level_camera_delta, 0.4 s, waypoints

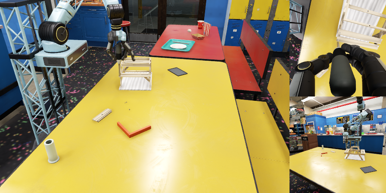R -173 484 1367, 0 100 0, 99 0 13, 25, tips 0 -22 175, 30 17 178, 0 27 178, -30 95 176. Base. Camera 729, 0 49 87, 100 1 0

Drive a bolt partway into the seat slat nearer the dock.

R501502503500500500485t500524489i500478490m500480493r500500500 B500500500
